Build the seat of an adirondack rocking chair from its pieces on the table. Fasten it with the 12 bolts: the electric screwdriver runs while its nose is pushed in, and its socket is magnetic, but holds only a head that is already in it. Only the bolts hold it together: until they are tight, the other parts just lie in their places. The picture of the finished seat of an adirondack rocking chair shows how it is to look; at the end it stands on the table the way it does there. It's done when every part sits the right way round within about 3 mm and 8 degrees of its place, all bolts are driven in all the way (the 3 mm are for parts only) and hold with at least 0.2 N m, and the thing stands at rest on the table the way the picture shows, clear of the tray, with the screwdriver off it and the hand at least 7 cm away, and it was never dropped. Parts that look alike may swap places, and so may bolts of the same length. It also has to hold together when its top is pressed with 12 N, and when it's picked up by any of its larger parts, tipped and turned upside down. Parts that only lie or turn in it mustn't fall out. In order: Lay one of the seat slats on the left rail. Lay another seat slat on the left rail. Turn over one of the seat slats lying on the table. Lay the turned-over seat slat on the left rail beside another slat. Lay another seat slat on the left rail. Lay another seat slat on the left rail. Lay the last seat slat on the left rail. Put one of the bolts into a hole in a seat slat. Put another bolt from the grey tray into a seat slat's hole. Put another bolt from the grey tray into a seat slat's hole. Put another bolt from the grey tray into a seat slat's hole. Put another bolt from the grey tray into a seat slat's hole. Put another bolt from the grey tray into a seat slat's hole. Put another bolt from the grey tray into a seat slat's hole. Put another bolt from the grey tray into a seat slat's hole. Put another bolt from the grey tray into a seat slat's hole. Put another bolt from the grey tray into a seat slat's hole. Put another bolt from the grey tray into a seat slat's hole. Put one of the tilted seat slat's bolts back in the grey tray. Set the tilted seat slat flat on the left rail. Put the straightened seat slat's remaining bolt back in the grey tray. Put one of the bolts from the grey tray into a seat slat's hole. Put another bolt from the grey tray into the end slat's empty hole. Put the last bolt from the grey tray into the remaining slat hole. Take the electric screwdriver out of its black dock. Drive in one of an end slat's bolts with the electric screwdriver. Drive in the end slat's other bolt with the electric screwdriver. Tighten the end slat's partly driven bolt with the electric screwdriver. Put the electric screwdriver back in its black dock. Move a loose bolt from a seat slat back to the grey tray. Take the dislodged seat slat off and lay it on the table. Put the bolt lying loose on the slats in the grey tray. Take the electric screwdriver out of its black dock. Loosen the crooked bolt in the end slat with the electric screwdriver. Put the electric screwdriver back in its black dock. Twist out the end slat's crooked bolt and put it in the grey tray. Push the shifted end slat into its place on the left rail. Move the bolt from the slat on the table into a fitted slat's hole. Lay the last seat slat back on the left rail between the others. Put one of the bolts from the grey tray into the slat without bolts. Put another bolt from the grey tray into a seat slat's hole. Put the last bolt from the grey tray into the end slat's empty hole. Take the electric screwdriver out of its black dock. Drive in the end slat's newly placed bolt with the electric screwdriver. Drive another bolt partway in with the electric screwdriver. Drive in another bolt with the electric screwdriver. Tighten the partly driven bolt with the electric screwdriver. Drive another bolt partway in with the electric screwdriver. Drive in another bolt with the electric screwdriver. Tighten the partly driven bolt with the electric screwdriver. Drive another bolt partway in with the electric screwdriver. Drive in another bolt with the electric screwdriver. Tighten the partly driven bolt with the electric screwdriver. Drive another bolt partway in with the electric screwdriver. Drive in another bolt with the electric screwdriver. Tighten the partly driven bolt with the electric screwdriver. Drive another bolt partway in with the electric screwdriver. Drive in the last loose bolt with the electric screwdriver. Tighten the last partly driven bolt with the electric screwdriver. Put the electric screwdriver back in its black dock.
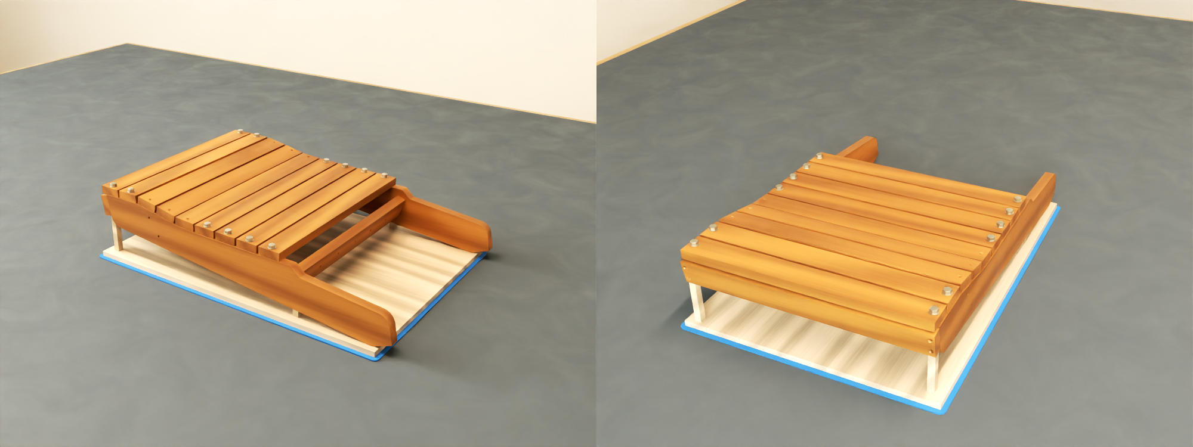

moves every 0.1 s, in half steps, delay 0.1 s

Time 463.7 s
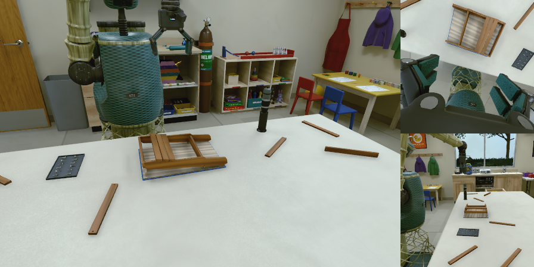C526 R474534488500600500405500469112e376442549

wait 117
R500500500500500500460
R495510490500498500460e489502479
R487524477498492500460e475506449
R477540459494478500460e454514411
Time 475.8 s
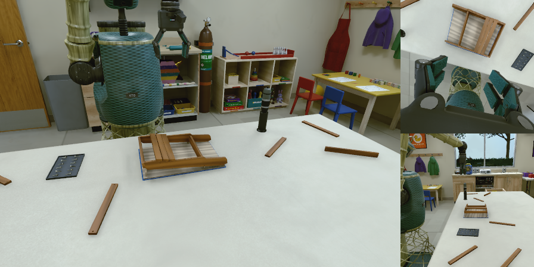C526 R473535487500600500406500467074e375442548

R471548448490458501464e434524378
R468554442486444503500e439530384
R468556442484438503500
R471556448484436505500
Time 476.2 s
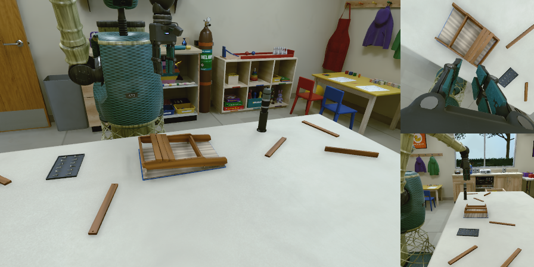C526 R468544477500600493418496443034e364447526

R471554450485436509500
R469556446483436511500
R468556444483436511500e475522453
R469554446483436513500
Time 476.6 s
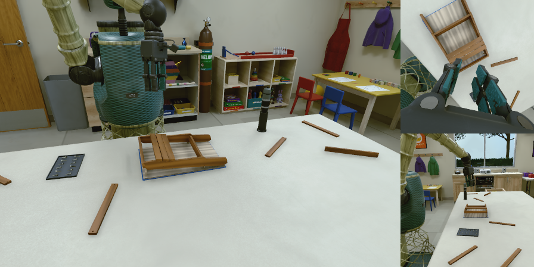C526 R460558464500598480459482410034e358451514

R467554446483436515500
R467554446481436519500e484524461
R468554444481438521500
R468554444483440521500
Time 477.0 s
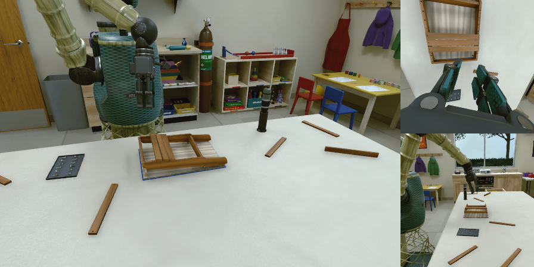C526 R453570452500595468508468405034e353457504

R470554444483440523500
R468554444482440525500e498520468
R469556446482440527500
R469554446482442529500
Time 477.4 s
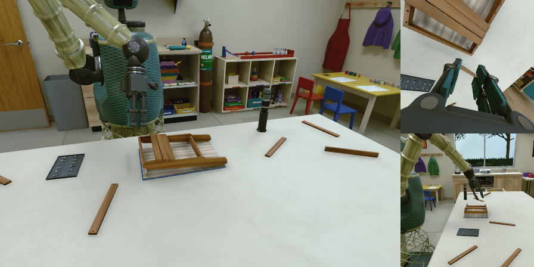C526 R447582440501591458553464424034e351462496

R469554446482444531500e511520477
R469552446482444533500e525510490
R468554444482444535500
R469552446482446535500
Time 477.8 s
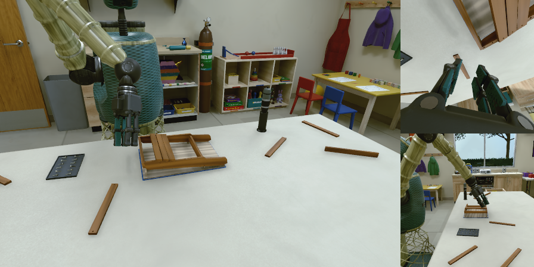C526 R440594428501585447587473458034e354466491

R468554444482446537500
R469562446484454535500
R473568456486464529500e534532468
R480562471491476519500
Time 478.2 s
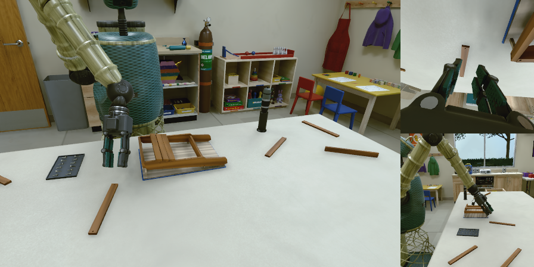C526 R434607416501579438600495495034e361470487

R487552485
R496530494
R500510498498500500500
hold
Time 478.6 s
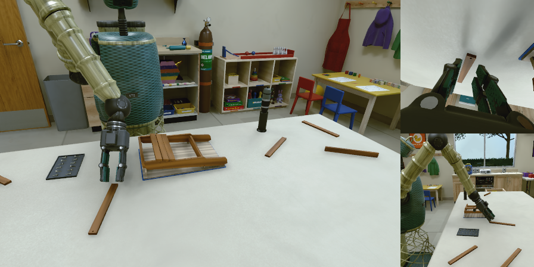C526 R432616414501577436600500503034e365476481

hold
hold
hold
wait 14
R502490500
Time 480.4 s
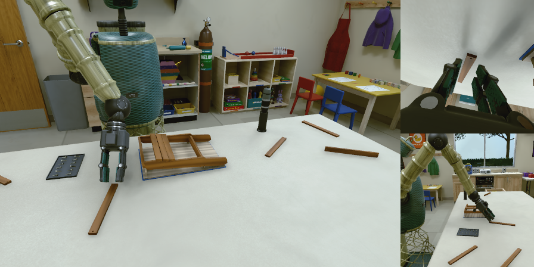C526 R432616413501577436600500503034e365476481

R502472500
R502460492506500502500e485478521
R499458476518502501500
R499466458528502500500e453506489
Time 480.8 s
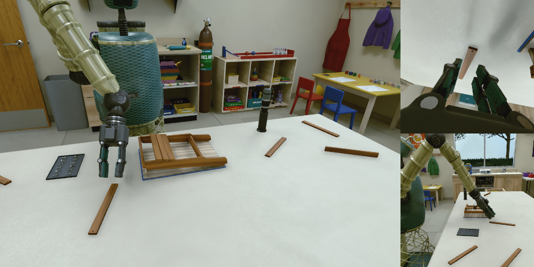C526 R432610412501579439600501503034e364473484

R501484450534500500500
R503500444538500502500
R500508442538500502500
R501512444538498500500
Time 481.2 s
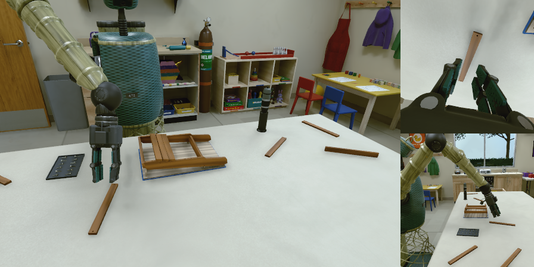C526 R432608401500592461600501502034e352480476

R501512448538498500500
R501514448538500500500e482594437
R503522450536500502500
R501530458530500500500
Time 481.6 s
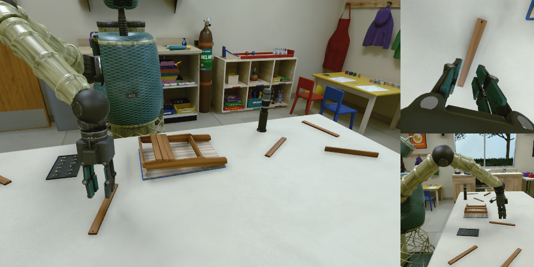C526 R432610391500599485600501503034e344499462

R502536474516500501500
R501532488504500500500
R502516498500500500500
hold
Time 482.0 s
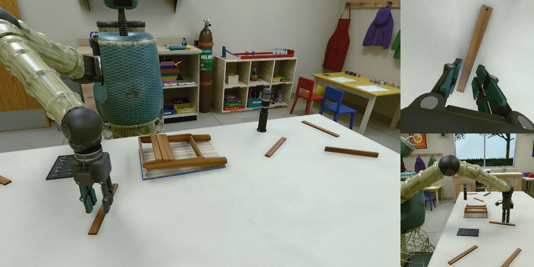C526 R432617385499600500600501503034e347511455

hold
hold
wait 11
R500502500
R500512500
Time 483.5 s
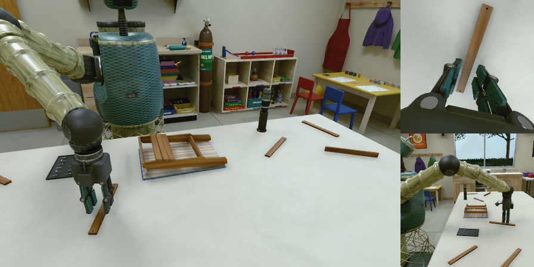C526 R432617385499600500600501503034e347512455

R500520500
R500522500
R500518500
R500512500
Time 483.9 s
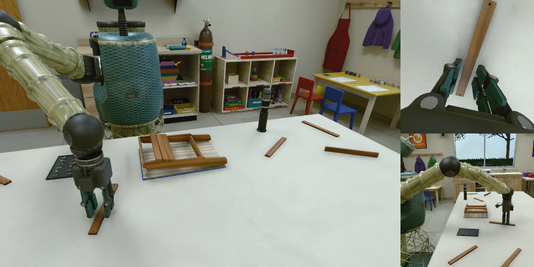C526 R432621384499600500600501503034e348513454

R500508500
hold
R500502502
R500500502500500500483
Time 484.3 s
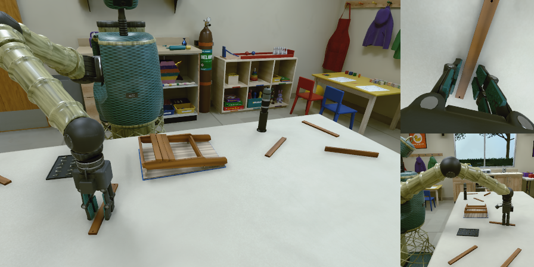C526 R432623384499600500600501503034e348514454

hold
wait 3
R502500500500500500495
hold
hold
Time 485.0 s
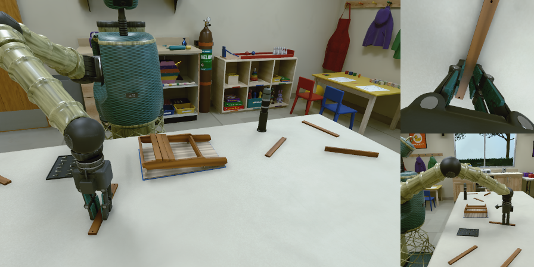C526 R432623385499600500600501503020e348514454

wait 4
R500496500
R500482500
R500462502
R502438506e489474511
R507422510500498502500
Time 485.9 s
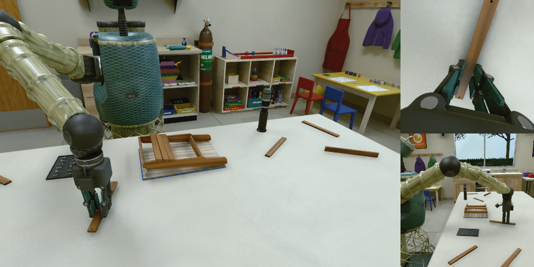C526 R432619384499600500600501503020e348512455

R515414521498494506500
R524418537498492508500
R537432554499492510500
R546456567499492510500e534460526
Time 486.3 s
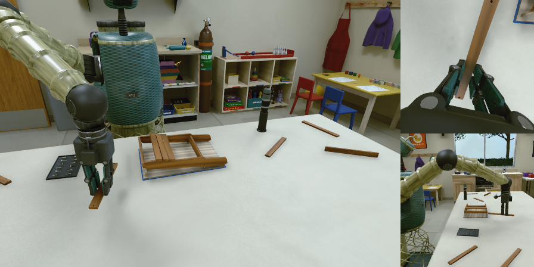C526 R434604388497600499600503505020e348503459

R553480575499492510500
R557496579499492510500
R557500581499492510500
R557502581499492510500
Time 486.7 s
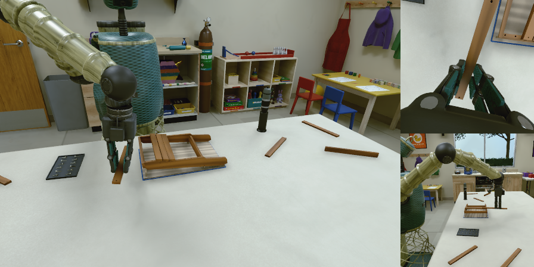C526 R446596404489599496599511512020e357494465

R555500581498492508500e549480521
R555498581500492508500
R555500581501492510500
R557500581501492510500
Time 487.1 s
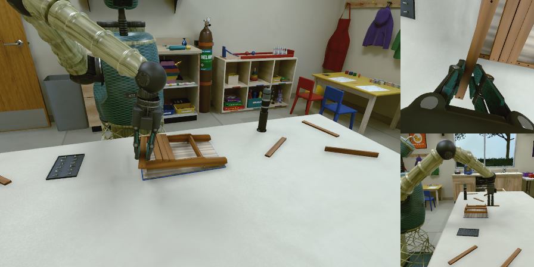C526 R458596422483598494597518518020e368489470

R557498579499492510500
R557498581498492508500e560490526
R555504581500492508500
R551512575500494508500
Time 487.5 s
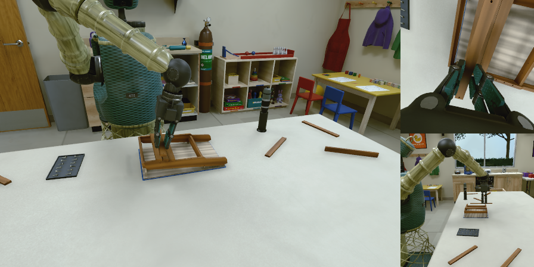C526 R469596437476597492594525523020e382486476

R540528558500496506500
R526542538
R511546517
R502536504
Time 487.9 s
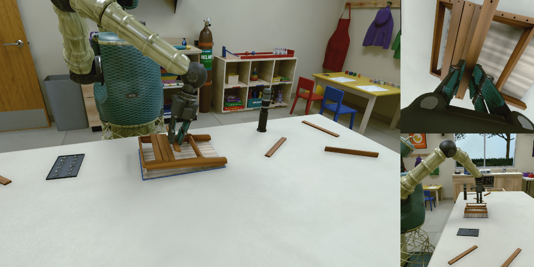C526 R479602452471595491592530527020e394487480

R500518502
R500504502500498500500
hold
R500500500
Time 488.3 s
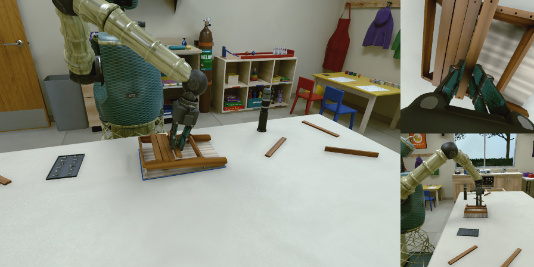C526 R480607453472596491592530527020e395489479

hold
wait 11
R498504500
R498508500500500502500
R498510500500500504500
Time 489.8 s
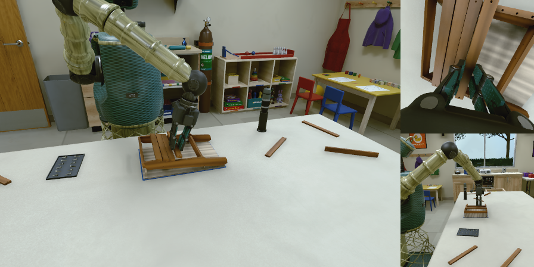C526 R479607453472595491592530527020e395489479

hold
R498502500
R498500500
hold
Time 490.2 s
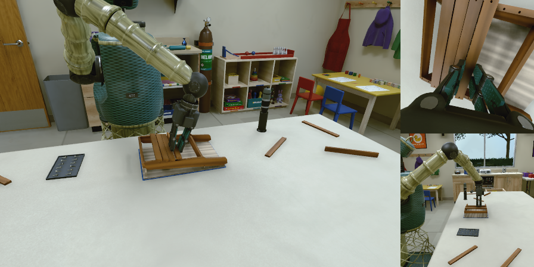C526 R479609453470595491591531527020e397490479

hold
R500500500
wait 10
R500500500500500500515
R500500500500500500507
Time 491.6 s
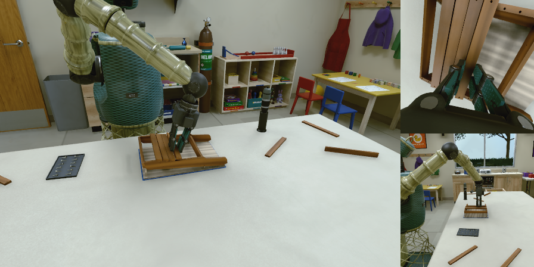C526 R479609452470595491591531527021e397490479

hold
hold
hold
hold
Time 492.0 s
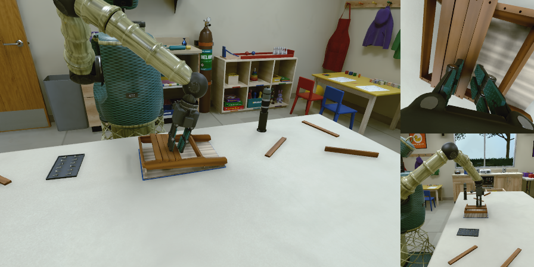C526 R479609452470595491591531527028e397490479

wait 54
R500494502
R498476500
R490460499498502500500
R465450492498508500500e458470505
R441452486498516500506
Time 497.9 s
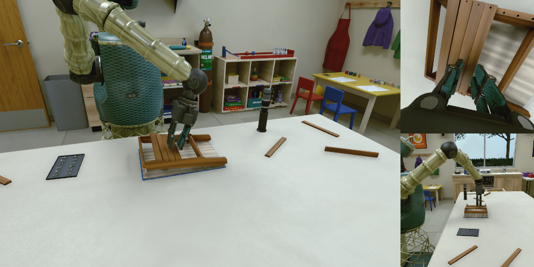C526 R478604452470595491591531527028e395487480

R425470479496526502500
R419488481494534504500
R421496483494536504500
R419496481494538504500
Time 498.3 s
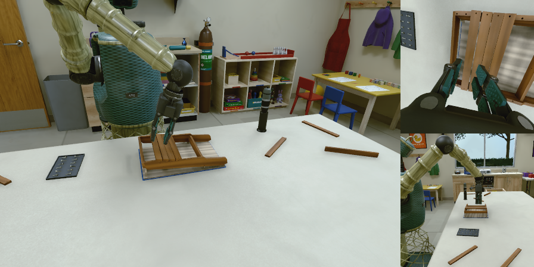C526 R465598449468595493594532513034e383480482

R419498479494538504500e460484504
R425498481492536506500
R425500481492536506500
R423498481492536506500
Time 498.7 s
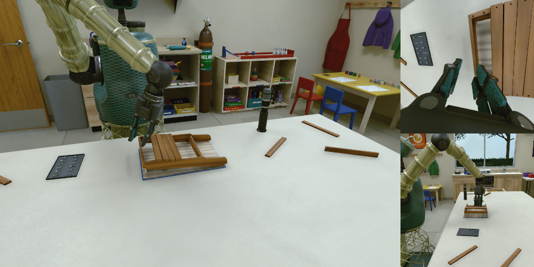C526 R446597445464593499592535481034e375476483

R421498481492536506500e468486508
R423500481491536509500
R423498479491536509500
R423498481491536509500
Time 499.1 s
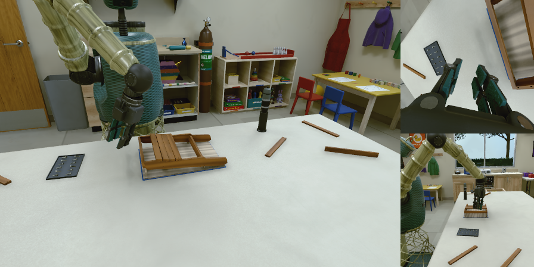C526 R429597440460592503581537455034e368472486

R421500479491536509500
R423498479489534511500e478490507
R423498481489534511500
R423498481489534511500
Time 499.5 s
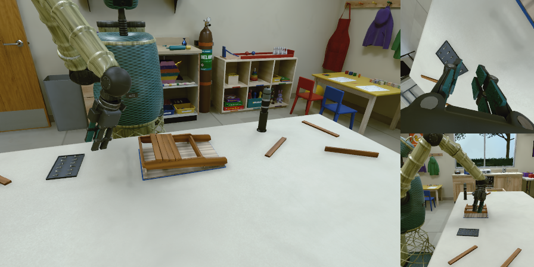C526 R412597436456589508564537433034e362470488

R423496481489534511500
R425496481489534511500
R423498481487534511500
R423498481487534511500
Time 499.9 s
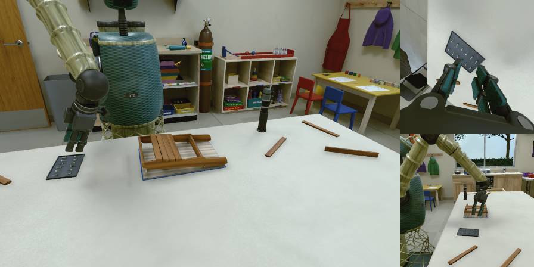C526 R395597432452587513541535416034e359467490

R423496481487534513500
R423496479487532513500
R425498481487532513500
R423498481487532513500e496500498
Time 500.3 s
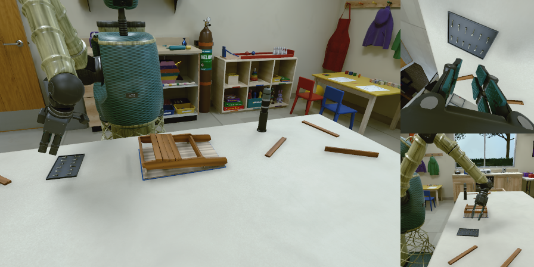C526 R380596428449585517518529406034e358466491

R423498481487532515500
R423500483485532515500
R425502483485532515500
R427508483485530515500
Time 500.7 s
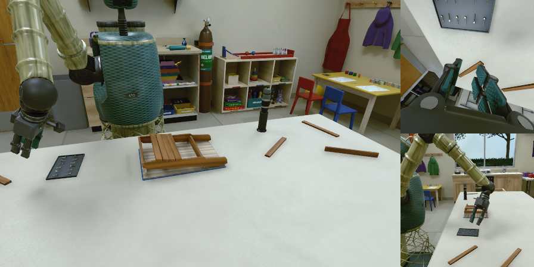C526 R361596423446581522489519402034e357466491

R429526482485530515500e509520477
R437546484485528515500
R453568487489522513500
R469578492491516509500
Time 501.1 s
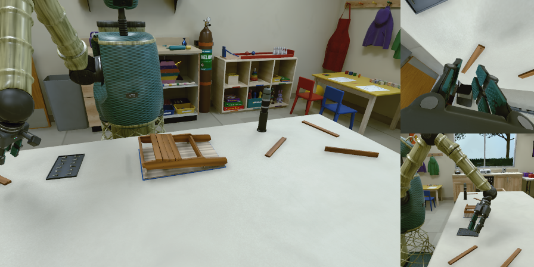C526 R345602420443578526465506406034e359470486

R486568497494508504500
R496546500
R500520500
hold
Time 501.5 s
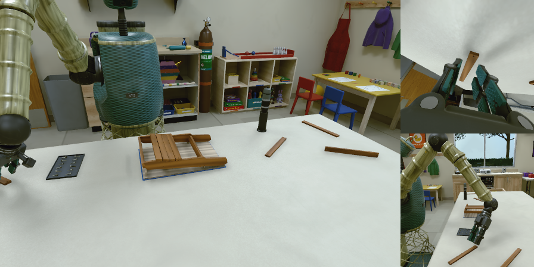C526 R341616419442577528458501409034e363478478

hold
hold
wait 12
R500490502
R500472502
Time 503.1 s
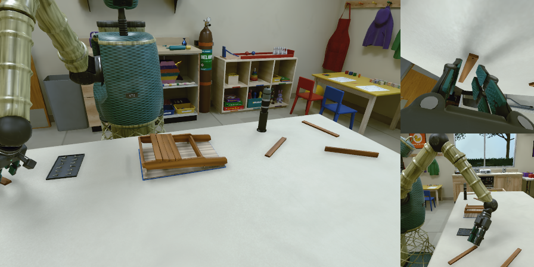C526 R341616418442577527458500409034e363479478

R492458504498500496500e472470526
R479456511493500484500
R461468516488500473500
R451484519486500467500
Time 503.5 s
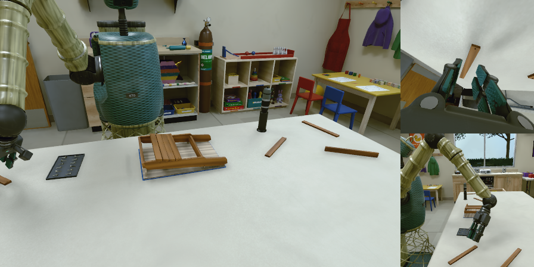C526 R339609419446580525458500409034e356472484

R451498521484502467500
R451508521484502465500
R451510523484500465500
R449510521484500465500
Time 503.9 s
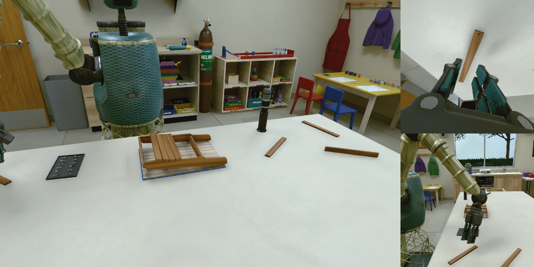C526 R328608424467593515458500409034e330465494

R451512521484500467500
R455520521484500467500
R463530518488500473500
R477538511493500484500
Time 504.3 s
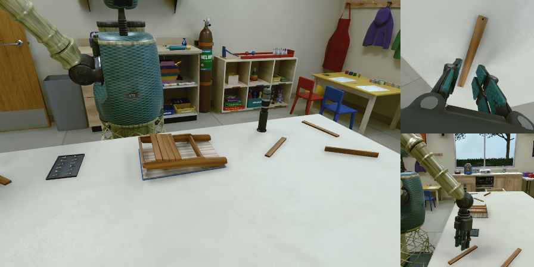C526 R318611428492600503458500409034e300467507

R490534503498500494500
R500516500
hold
R500498502
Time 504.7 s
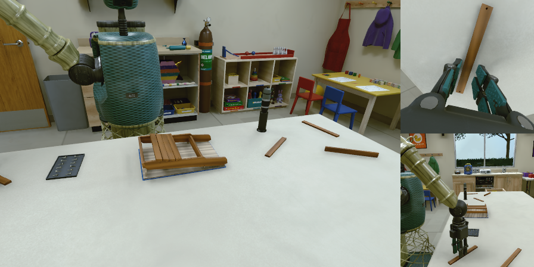C526 R315618429500600500458500409034e291471507

hold
hold
hold
hold
hold
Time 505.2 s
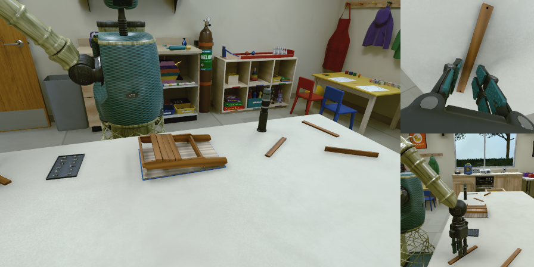C526 R315618430500600500458500409034e291471507

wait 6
R500504500
R500514500
R500520500
R500520500
